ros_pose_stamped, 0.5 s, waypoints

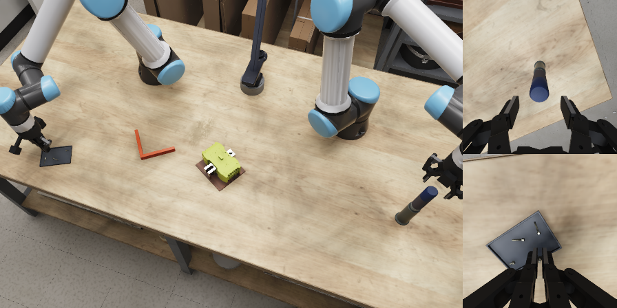R 571 -627 51, 0 2 -100, -9 -100 -2, 6. L 392 670 266, 0 0 -100, 50 87 0, 62. Camera 1011 281 1221, -47 -18 -86, -34 94 -1
right_pose: {position: {x: 0.5709, y: -0.6265, z: 0.0515}, orientation: {x: -0.999, y: 0.047, z: 0.001, w: 0.008}}
right_gripper: {position: 0.0059}
left_pose: {position: {x: 0.3920, y: 0.6695, z: 0.2665}, orientation: {x: -0.259, y: -0.966, z: 0.002, w: 0.000}}
left_gripper: {position: 0.0620}

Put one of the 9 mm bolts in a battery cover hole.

right_pose: {position: {x: 0.5539, y: -0.5434, z: 0.0902}, orientation: {x: -0.977, y: -0.175, z: 0.019, w: 0.120}}
right_gripper: {position: 0.0000}
left_pose: {position: {x: 0.3921, y: 0.6694, z: 0.2664}, orientation: {x: -0.259, y: -0.966, z: 0.002, w: 0.000}}
